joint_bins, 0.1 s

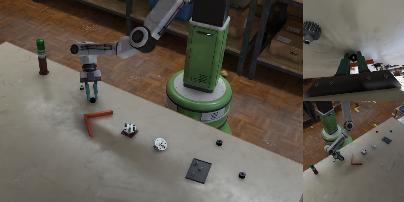R joints 25 42 86 62 -15 -96 -130, 608 -356 19, 51 34 -79, -55 83 0, 25. Torso joints 587. Base. Camera 2071 450 1349, -73 -26 -63, -37 93 5

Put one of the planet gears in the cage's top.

125 128 129 132 127 128 129 0 128 128 128 128
